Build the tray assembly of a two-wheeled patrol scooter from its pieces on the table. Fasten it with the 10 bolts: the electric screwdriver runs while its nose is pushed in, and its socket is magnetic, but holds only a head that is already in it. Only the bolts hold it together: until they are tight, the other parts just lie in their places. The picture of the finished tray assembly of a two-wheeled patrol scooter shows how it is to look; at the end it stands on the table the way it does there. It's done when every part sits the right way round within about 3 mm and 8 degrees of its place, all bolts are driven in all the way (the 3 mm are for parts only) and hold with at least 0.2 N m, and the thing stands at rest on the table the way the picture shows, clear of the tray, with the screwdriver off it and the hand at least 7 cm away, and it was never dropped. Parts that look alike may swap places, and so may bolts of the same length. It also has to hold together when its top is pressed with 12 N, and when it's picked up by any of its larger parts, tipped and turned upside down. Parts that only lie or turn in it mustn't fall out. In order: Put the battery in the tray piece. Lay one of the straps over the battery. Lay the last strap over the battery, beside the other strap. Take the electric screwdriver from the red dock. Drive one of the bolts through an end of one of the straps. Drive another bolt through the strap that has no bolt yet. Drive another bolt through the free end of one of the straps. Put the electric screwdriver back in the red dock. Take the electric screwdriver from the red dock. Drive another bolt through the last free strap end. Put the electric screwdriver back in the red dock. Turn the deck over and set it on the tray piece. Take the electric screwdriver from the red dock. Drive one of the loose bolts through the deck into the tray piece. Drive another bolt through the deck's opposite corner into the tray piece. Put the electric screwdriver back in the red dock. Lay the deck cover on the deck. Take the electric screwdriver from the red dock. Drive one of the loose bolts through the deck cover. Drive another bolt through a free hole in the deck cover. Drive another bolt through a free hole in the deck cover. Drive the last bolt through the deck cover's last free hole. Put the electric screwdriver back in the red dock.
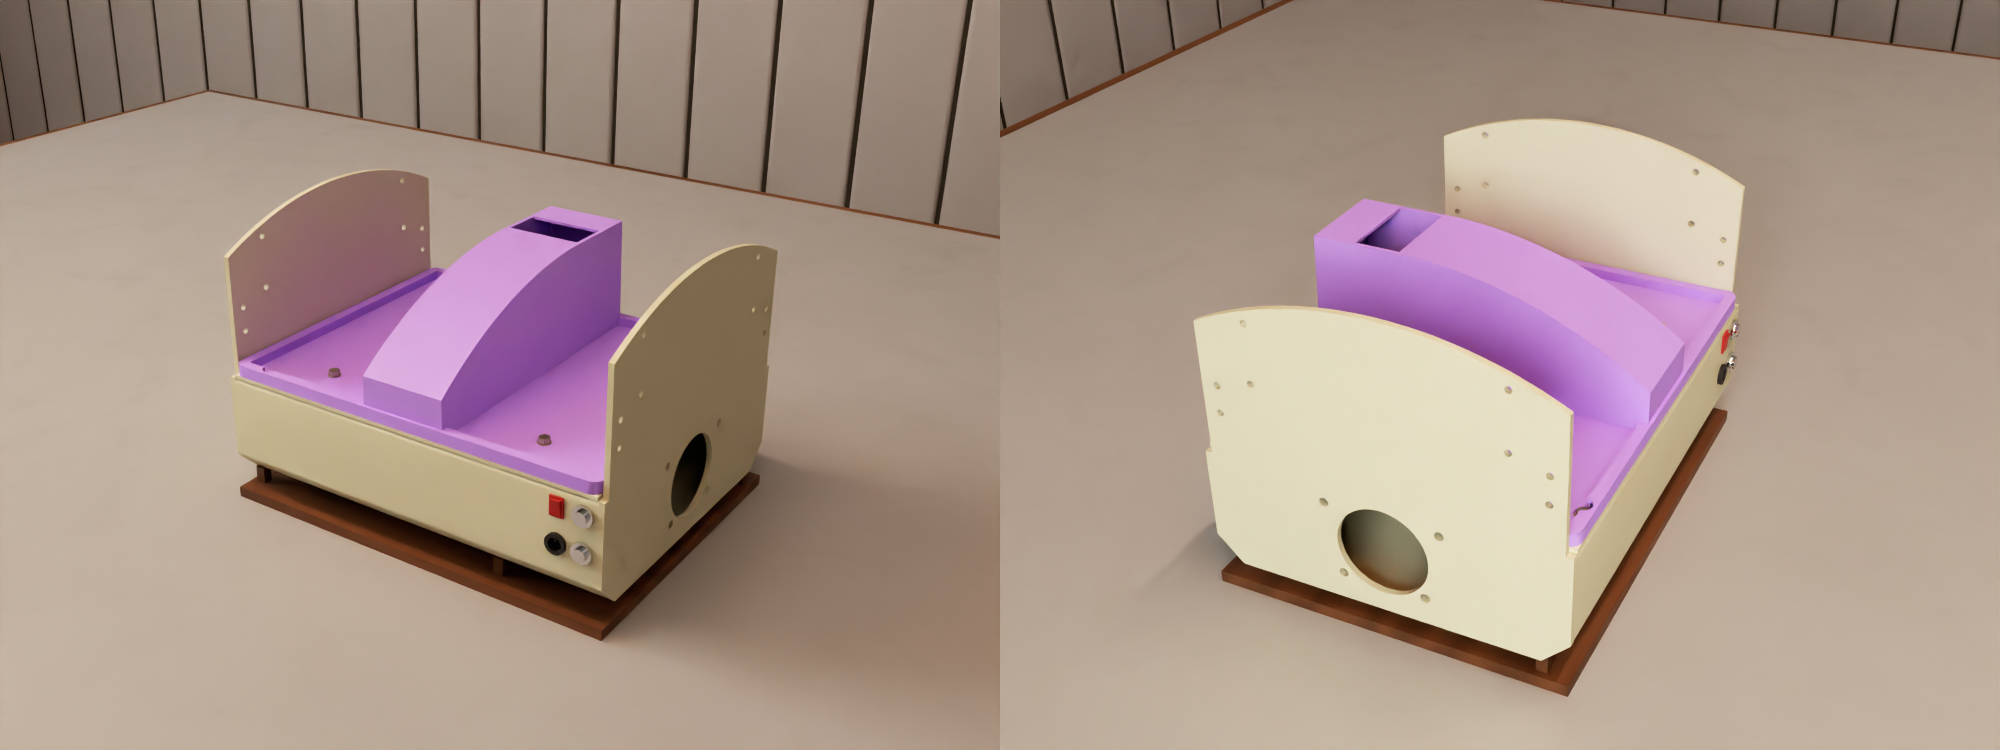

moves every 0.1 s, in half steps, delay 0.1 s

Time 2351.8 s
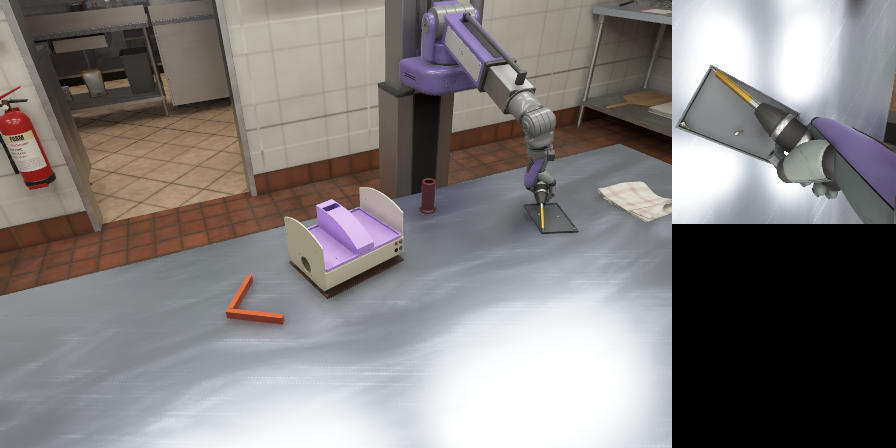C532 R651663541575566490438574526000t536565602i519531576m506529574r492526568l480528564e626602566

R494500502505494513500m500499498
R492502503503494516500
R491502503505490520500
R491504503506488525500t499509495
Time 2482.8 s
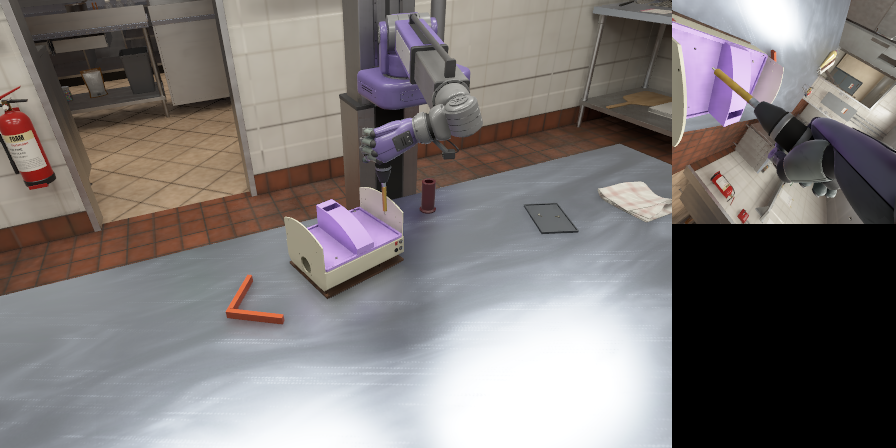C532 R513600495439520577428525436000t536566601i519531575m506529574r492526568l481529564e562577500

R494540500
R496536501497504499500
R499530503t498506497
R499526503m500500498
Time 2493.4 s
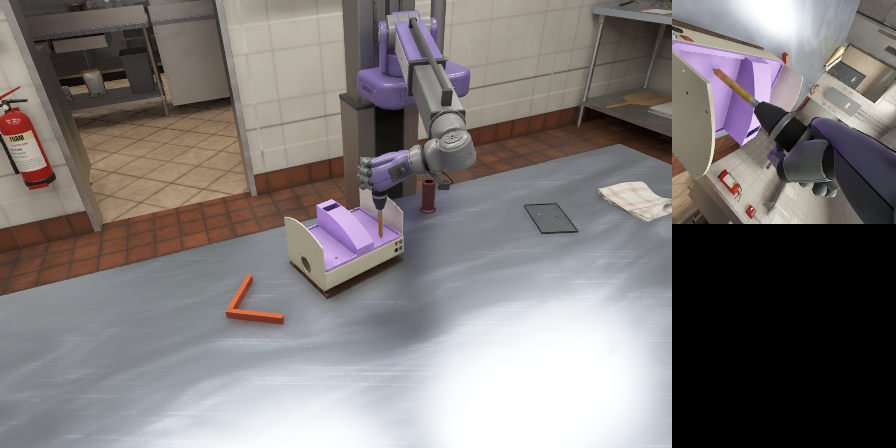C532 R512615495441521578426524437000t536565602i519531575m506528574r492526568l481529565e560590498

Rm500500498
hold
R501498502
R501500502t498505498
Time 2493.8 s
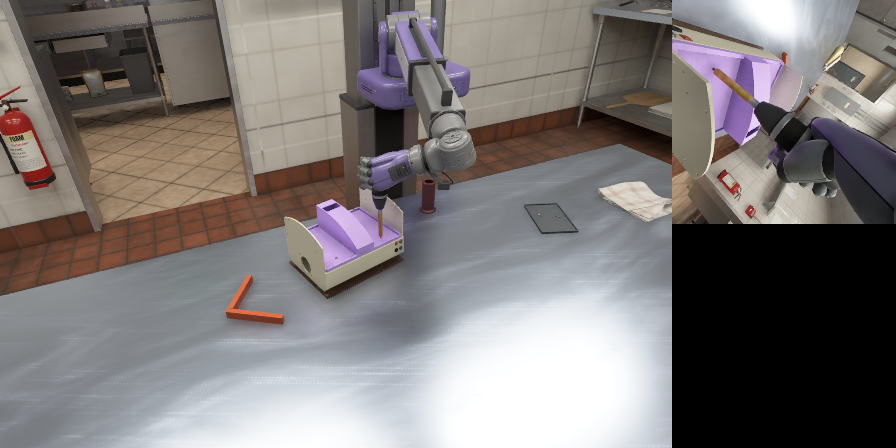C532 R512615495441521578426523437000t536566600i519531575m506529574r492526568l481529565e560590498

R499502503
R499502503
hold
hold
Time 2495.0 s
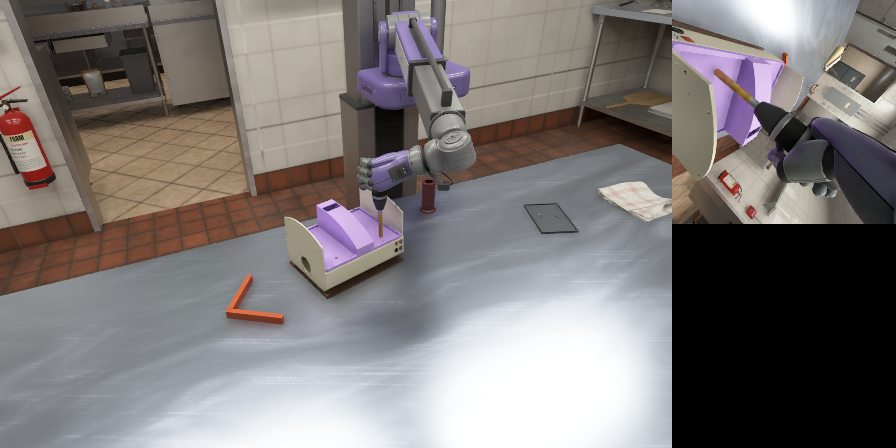C532 R512616495441521578426523437000t536565602i519531575m505529574r492526568l481529565e560590498

hold
hold
hold
hold
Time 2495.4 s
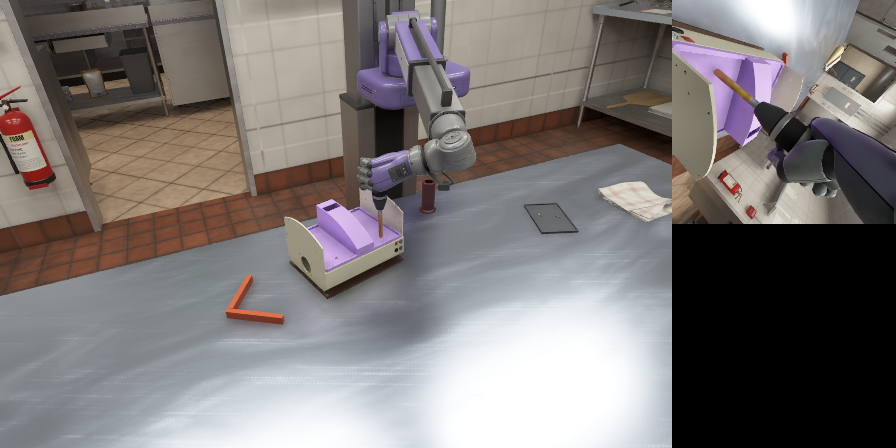C532 R512616495441521578426523437000t536565602i519531575m505529574r492526568l481529565e560590498

R500502500m500499498
hold
hold
R498502501
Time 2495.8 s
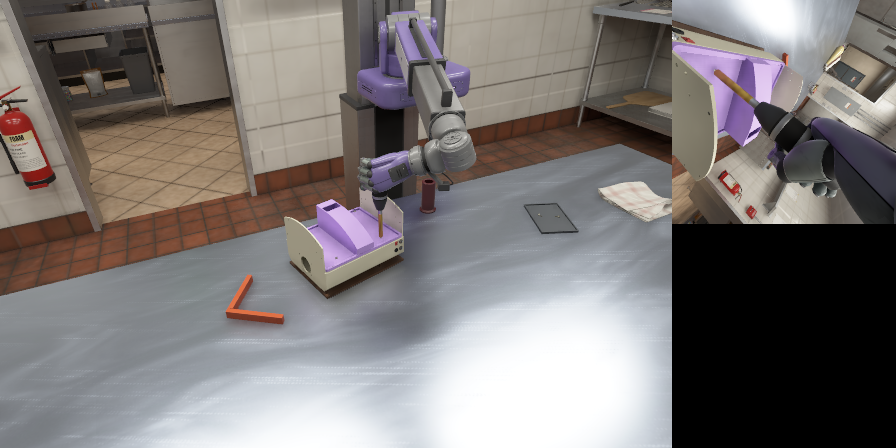C532 R512616495441521578426523437000t536565602i519531575m505529574r492526568l481529564e560591498

R498504501
hold
hold
hold
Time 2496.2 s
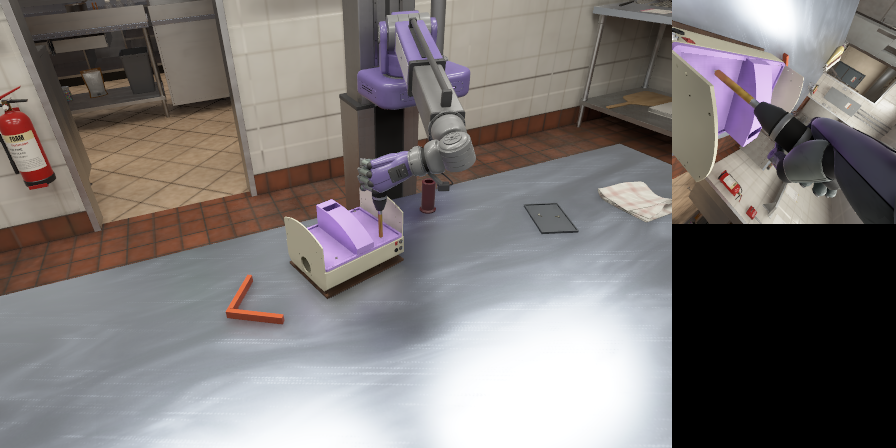C532 R512616495441521578426523437000t536565602i519531575m505529574r492526568l481529565e560591498

hold
hold
hold
hold
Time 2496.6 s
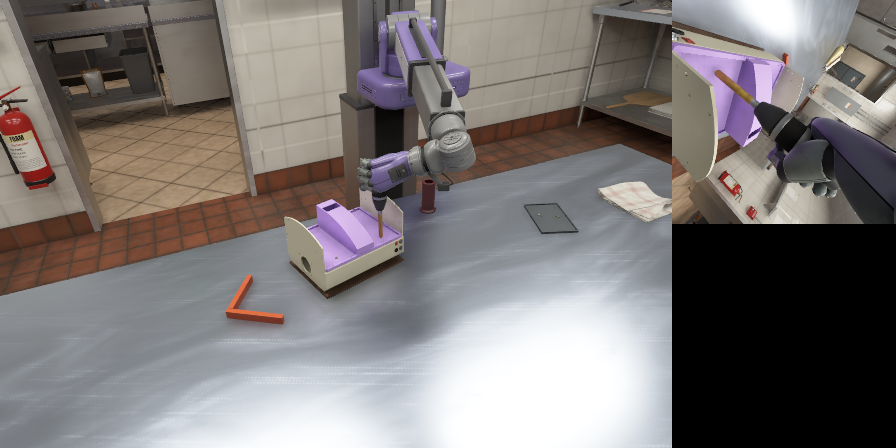C532 R512616495441521578426523437000t536565602i519531575m505529574r492526568l481529565e560591498

Rm500500498
hold
hold
R500502500
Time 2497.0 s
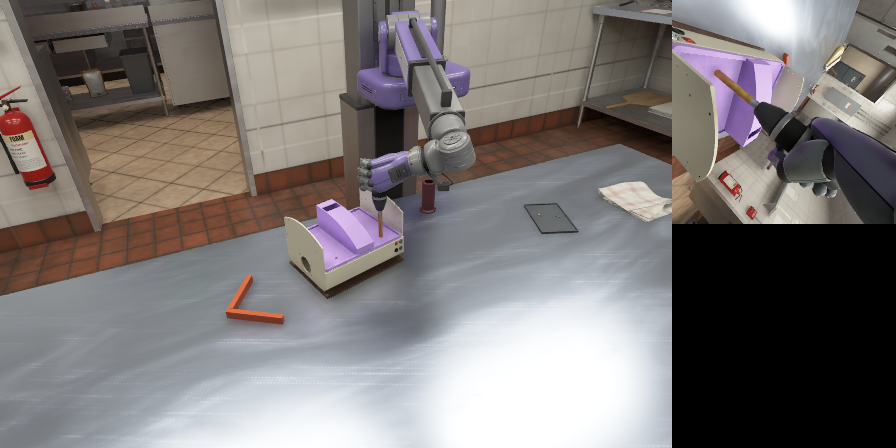C532 R512616495441521578426523437000t536565602i519531575m505529574r492526568l481529565e560591498

hold
R500504500t498506497i500500480r500502487
hold
hold
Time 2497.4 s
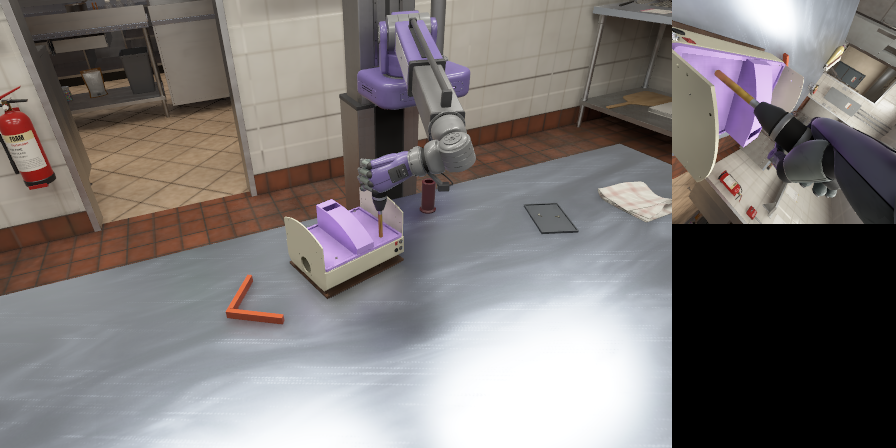C532 R512616495441521578426523437000t536565602i519531575m505529574r492526568l481529564e560591498

hold
hold
Rt498507496i501500480m501500498
hold
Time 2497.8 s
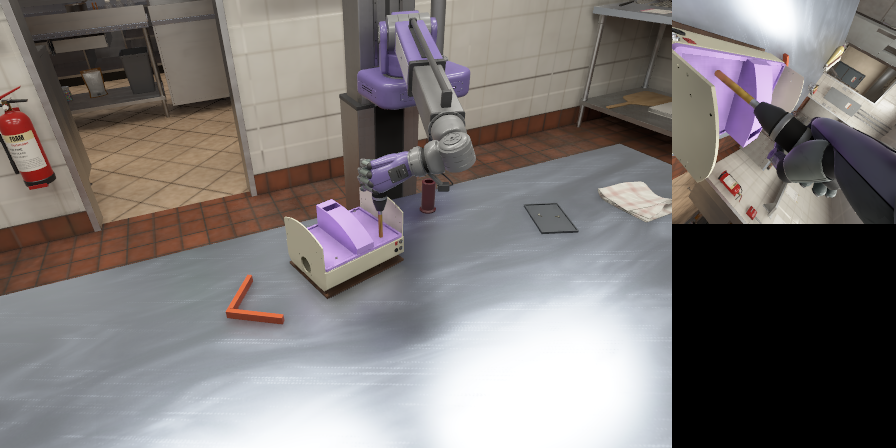C532 R512616495441521578426523437000t536565602i519531575m505529574r492526568l481529565e560591498

R498504501
hold
hold
R500502500
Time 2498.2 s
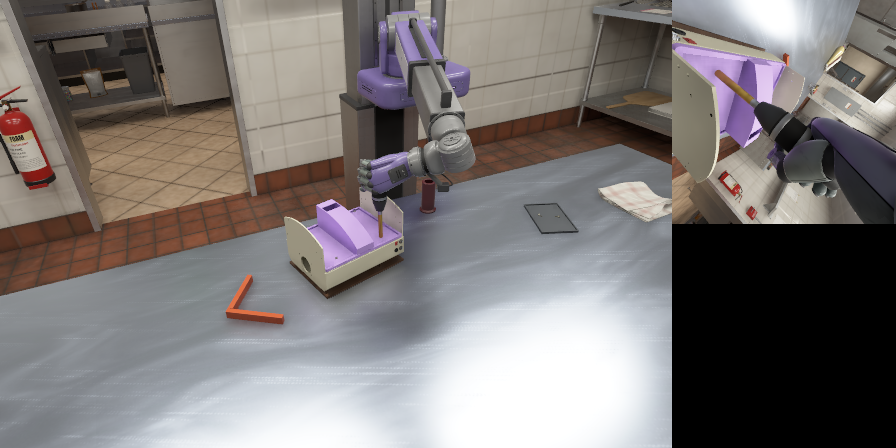C532 R512617495441521578426523437000t537565602i519531575m506529574r492526568l481529565e560591499

hold
hold
R500504500m500501497
Rr499501488
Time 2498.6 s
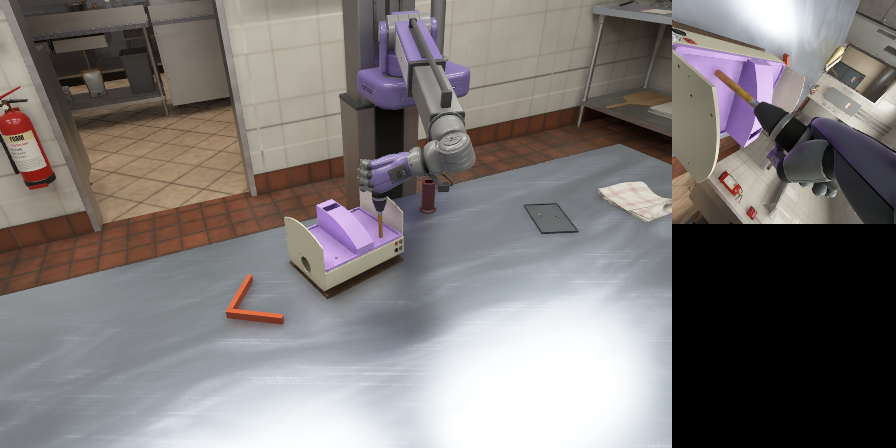C532 R512617495441521578426523437000t537565602i519531575m506529574r492526568l481529565e560591499

hold
hold
Rm499500498
hold
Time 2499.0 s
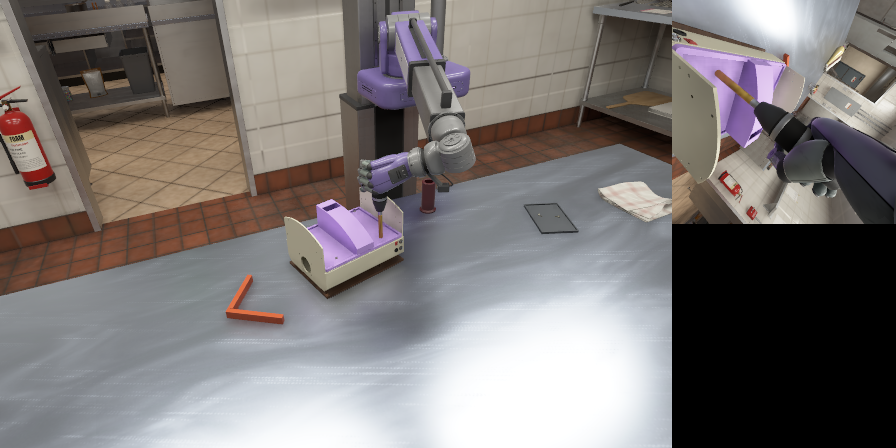C532 R512617495441521578426523437000t537565602i519531575m506529574r492526568l481529565e560591499

Rt497507495
R500504500
hold
hold
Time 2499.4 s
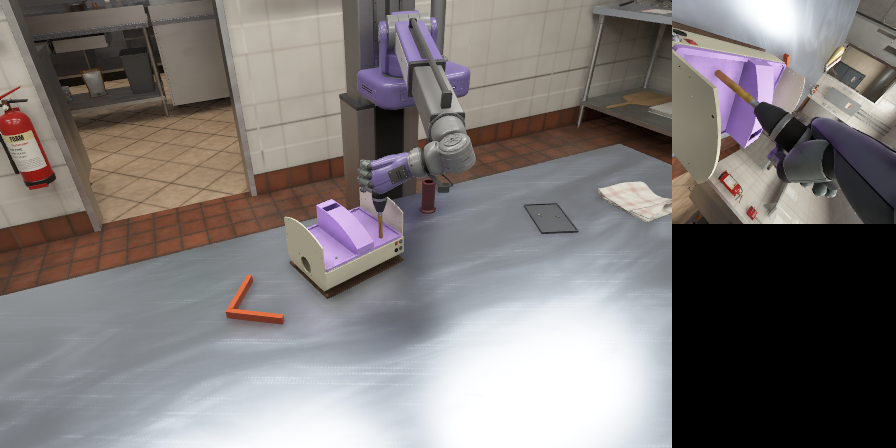C532 R512617495441521578426523437000t536566601i519531575m505529574r492526568l481529565e560592499

Rm501499498
hold
hold
R498504501
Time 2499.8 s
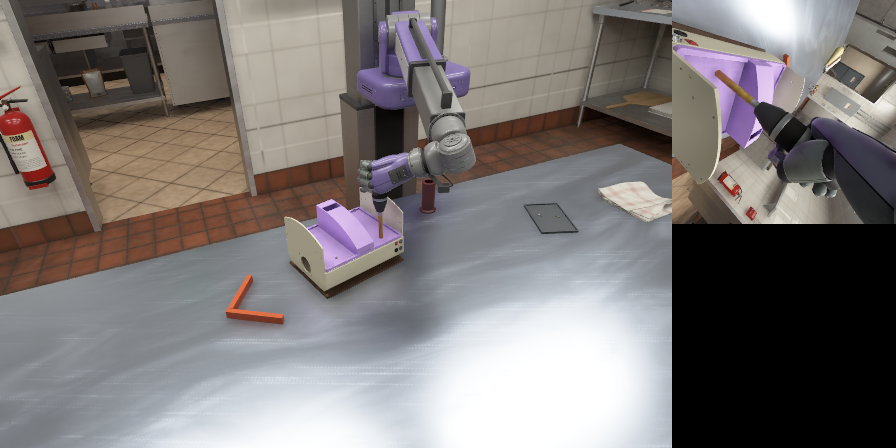C532 R512617495441521578426523437000t536566601i519531575m506529574r492526568l481529565e560592499

Rt498506497
hold
R500502500l504501497
Rt498507496
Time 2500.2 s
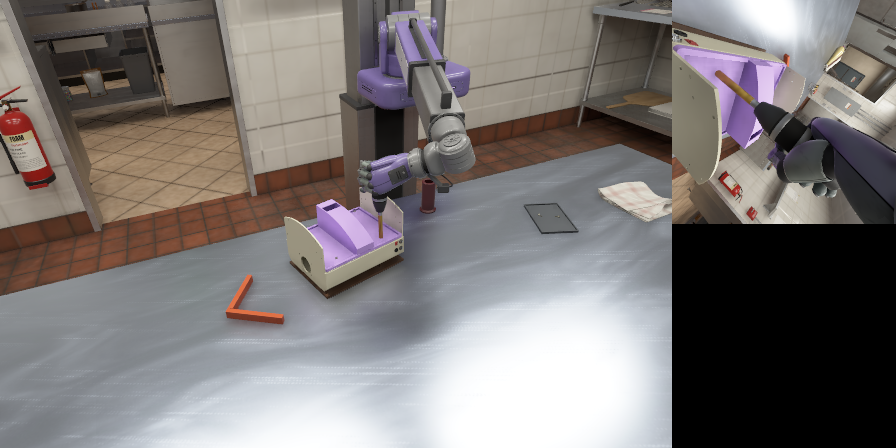C532 R512617495441522578426523437000t536565602i519531575m506529574r492526568l481529565e560592499

hold
hold
Rm500500498
hold
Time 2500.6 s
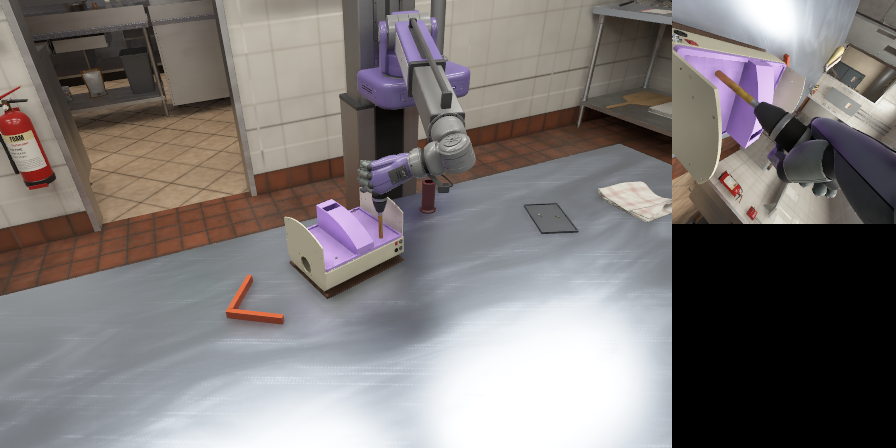C532 R512617495441522578426523437000t536565602i519531575m506529574r492526568l481529564e560592499

hold
hold
hold
hold
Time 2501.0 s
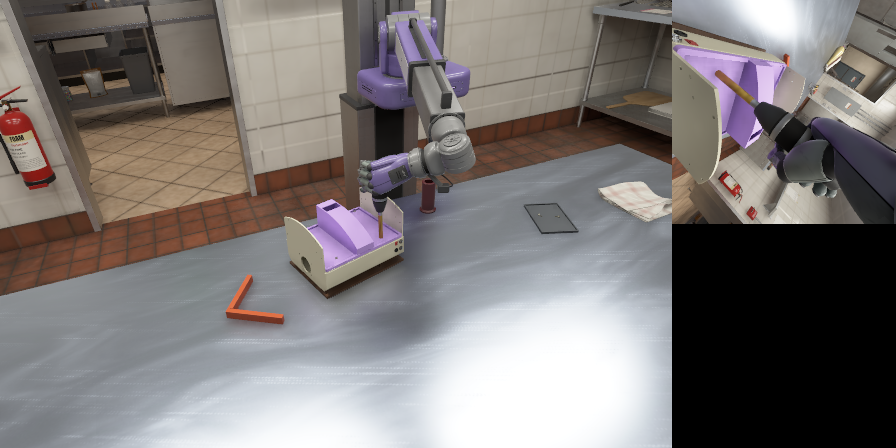C532 R512617495441522578426523437000t536565602i519531575m506529574r492526568l481529564e560592499

R498498501
R498494501
R500488500
R500480500
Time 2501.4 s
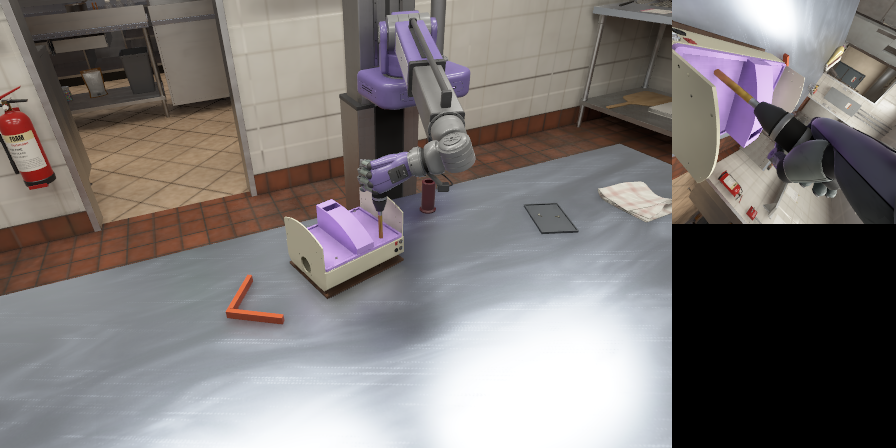C532 R512617495441521578426523437000t536565602i519531575m506529574r492526568l481529564e560591499

R501468502
R499466503
R499470503
R499478503
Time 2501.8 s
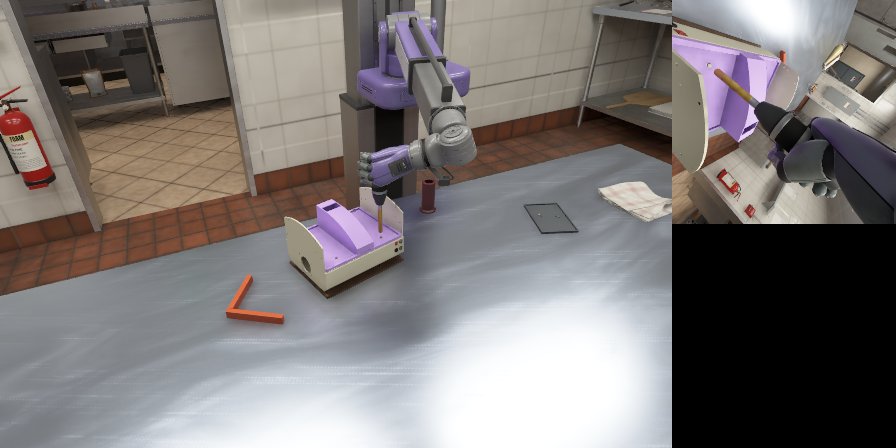C532 R512611495441521578426523437000t536565602i519531575m506529574r492526568l481529564e560587499

hold
hold
hold
Rm500501497
Rr500502488
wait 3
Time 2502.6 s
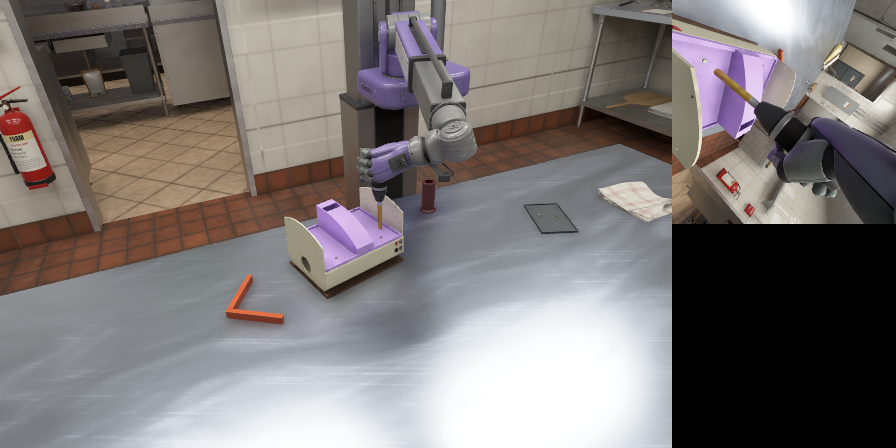C532 R512610495441520578425523437000t536565602i519531575m505529574r492526568l481529565e560586499

Rm500500498
hold
hold
Rr499501487
Rm500499498
hold
Rl504502498
hold
hold
hold
hold
hold
hold
Rl504501497
Rm500500497
hold
hold
hold
hold
hold
hold
hold
hold
Rm500500498
hold
hold
Rl504500498
hold
hold
hold
hold
hold
Rl504501498
hold
hold
Rl504502497
hold
Rr500502487
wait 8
Rr499501487
hold
Rl504501498
hold
hold
hold
hold
hold
hold
hold
Rt497507496
Rr499502486
hold
hold
hold
hold
hold
R500496500
R500488500
R501478502
R501464504499500498500
R504454507499502496500
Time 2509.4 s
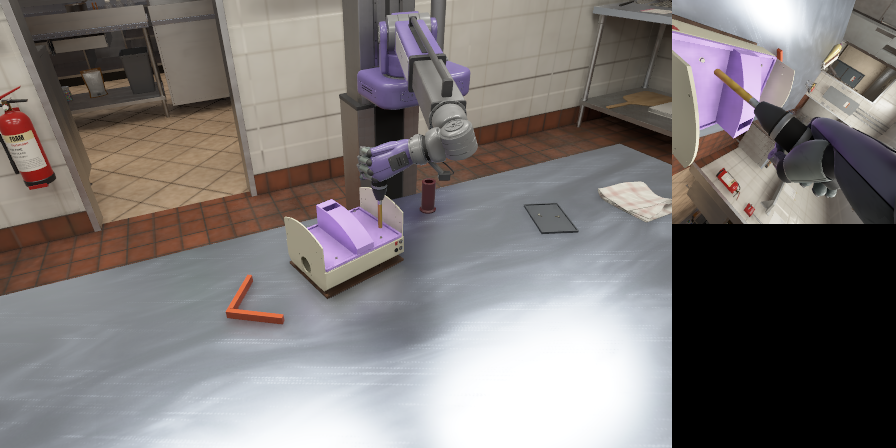C532 R512608495441520578426523437000t536565602i519531575m505529574r492526568l481529565e560583499

R510446511497506492500t498506496
R514444516499508490500
R520446523497508486500
R525456530494508483500
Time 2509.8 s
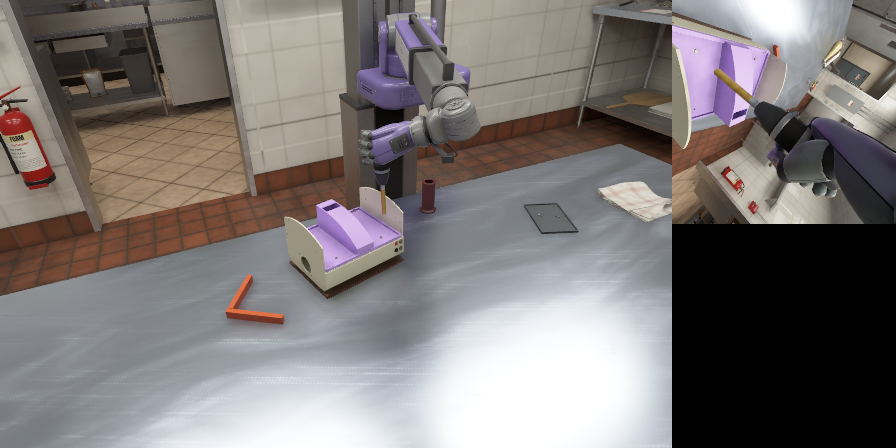C532 R514598497445524580425527440000t536565601i519531575m505529574r492526568l481529565e561571500

R527474535491506480500
R528492539490506478500
R528512539488506477500
R530524538488508477500
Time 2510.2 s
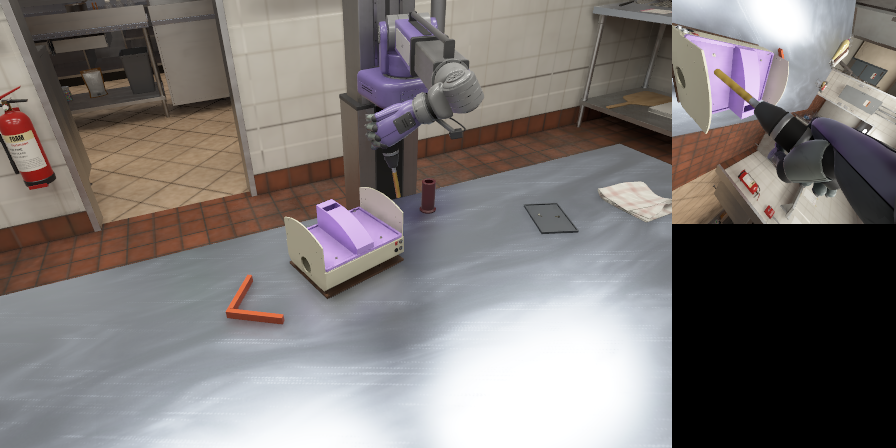C532 R520594504452535580426534441000t536565601i519531575m505529574r492526568l481529565e562564507

R531532542487510475500
R532538544487510475500
R535542547487514473500
R541548552485518469500
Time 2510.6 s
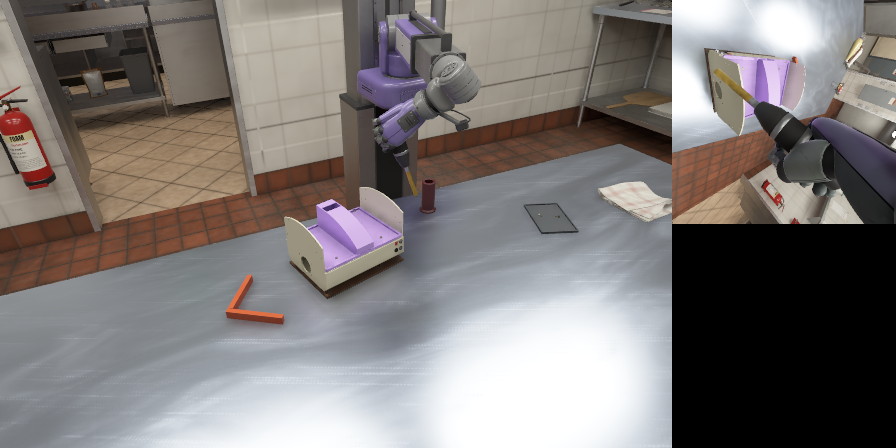C532 R527602512464549579429541443000t536565601i519531575m505529574r492526568l481529565e562564516

R546552556485522467500
R554558560486526465500l503501497
R559558562487530462500
R564558563491532461500
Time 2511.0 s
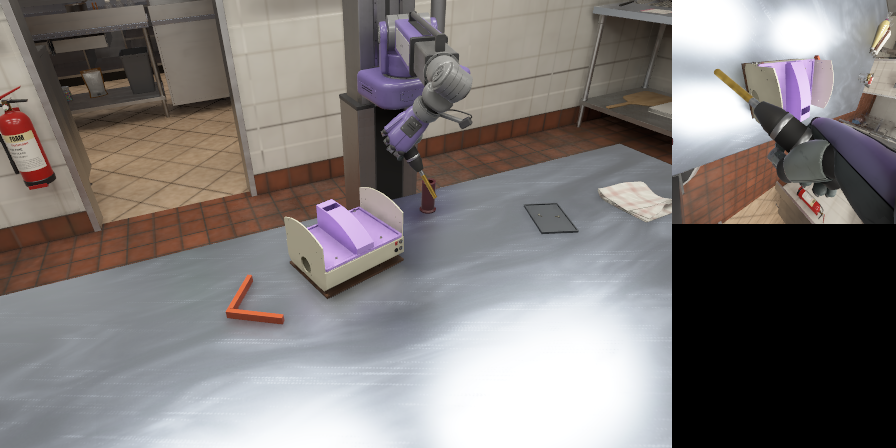C532 R539614523488561578431552449000t536565601i519531575m505529574r492526568l481529564e560567526

R567554560493534462500l504501497
R572552556496536463500
R576550555500538462500
R580548555504540463500l504501498
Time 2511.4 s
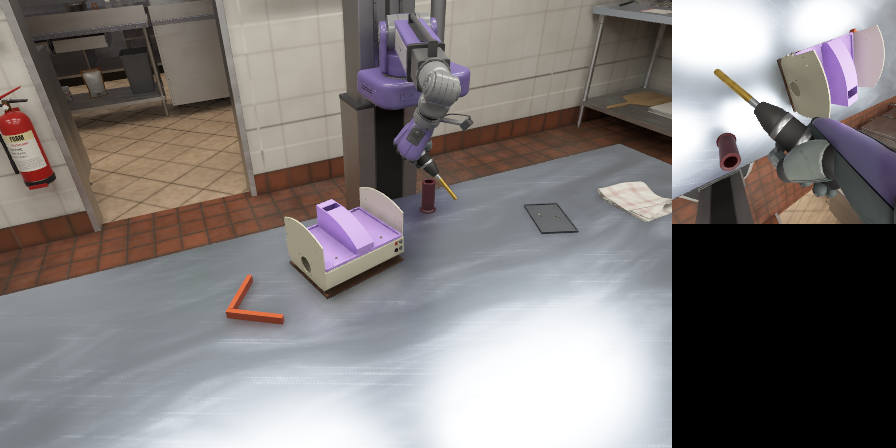C532 R554626535521563575436567463000t536566601i519531575m505529574r491526568l481529564e558574536

R585542551509540463500t497506497
R589536550512538462500
R591532545518538460500
R594530542523536461500
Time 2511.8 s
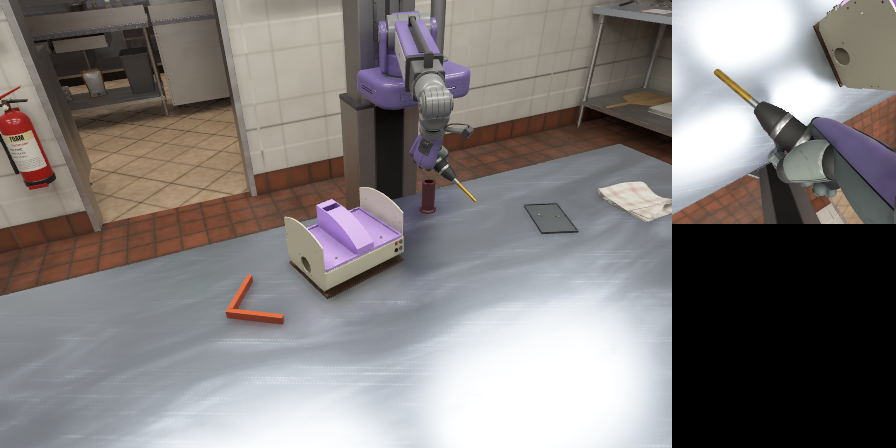C532 R573634545554548569448584483000t536565602i519531575m505529574r491526568l481529564e557584543

R598528539526534459500
R598528539528532459500
R596528539526530457500r500501486
R596532541524528458500
